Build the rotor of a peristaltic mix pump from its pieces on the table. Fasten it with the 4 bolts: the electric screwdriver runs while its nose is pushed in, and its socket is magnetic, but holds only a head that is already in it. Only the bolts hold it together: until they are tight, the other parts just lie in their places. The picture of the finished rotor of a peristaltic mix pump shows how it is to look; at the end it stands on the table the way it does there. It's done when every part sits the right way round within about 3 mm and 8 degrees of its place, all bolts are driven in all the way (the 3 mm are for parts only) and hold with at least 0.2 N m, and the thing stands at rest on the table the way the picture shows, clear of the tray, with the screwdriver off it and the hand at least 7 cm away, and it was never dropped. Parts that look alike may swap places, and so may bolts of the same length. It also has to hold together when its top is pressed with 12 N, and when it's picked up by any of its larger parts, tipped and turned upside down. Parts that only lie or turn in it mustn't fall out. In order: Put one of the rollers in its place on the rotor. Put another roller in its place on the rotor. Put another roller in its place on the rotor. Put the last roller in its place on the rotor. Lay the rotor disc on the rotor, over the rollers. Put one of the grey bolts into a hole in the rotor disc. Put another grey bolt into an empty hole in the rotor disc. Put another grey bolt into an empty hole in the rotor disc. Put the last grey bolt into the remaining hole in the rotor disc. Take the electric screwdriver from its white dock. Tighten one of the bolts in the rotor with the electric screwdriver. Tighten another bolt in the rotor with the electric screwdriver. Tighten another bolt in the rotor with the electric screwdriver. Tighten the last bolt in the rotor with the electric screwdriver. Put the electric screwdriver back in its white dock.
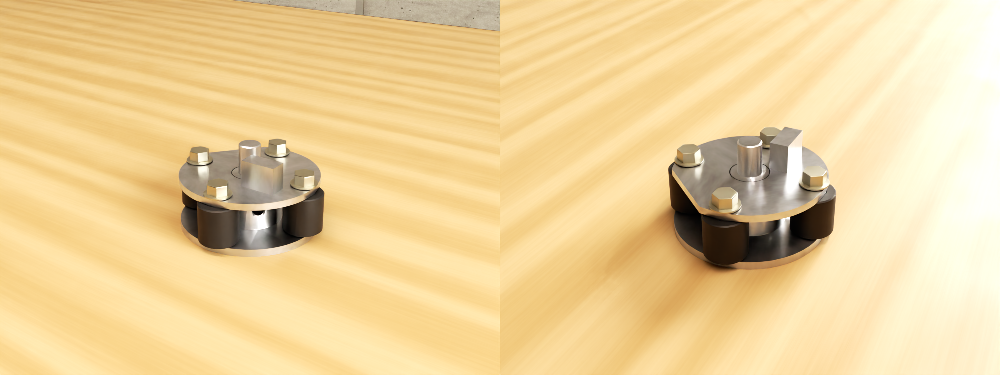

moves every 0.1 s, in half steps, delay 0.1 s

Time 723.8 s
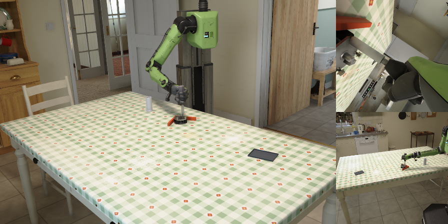C519 R507636705480508402598506481000t535563602i520537570m506536569r491532564e468612823

hold
hold
R493510504i502509486m500507489
hold
hold
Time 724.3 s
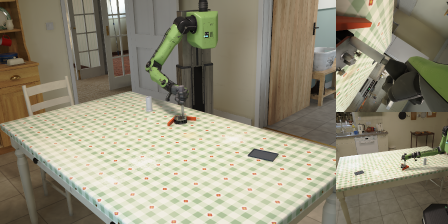C519 R507636705480508402598506480000t535563602i520537570m505536569r491532564e468612823

hold
hold
hold
Ri501509486
hold
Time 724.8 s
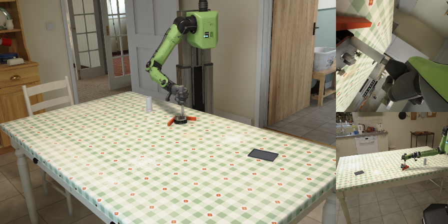C519 R507636705480508402598506480000t535563602i520537570m505536569r491532564e468612823

hold
Rm500507488
hold
hold
hold
Rm500508489
Rr500509488
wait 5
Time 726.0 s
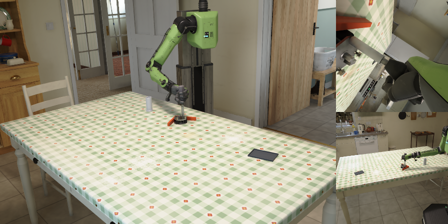C519 R507636705480508402598506480000t535563602i520537569m505536569r491532564e468612823

hold
hold
hold
hold
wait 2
Ri502509486
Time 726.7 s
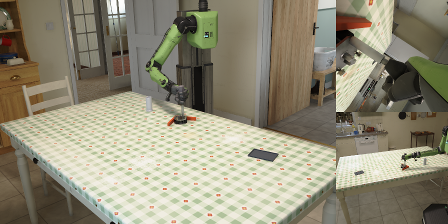C519 R507636705480508402598506480000t535563603i520537569m505536569r491532564e468612823

hold
hold
hold
hold
Rm500508490
hold
hold
Ri501509486
Rr499509488
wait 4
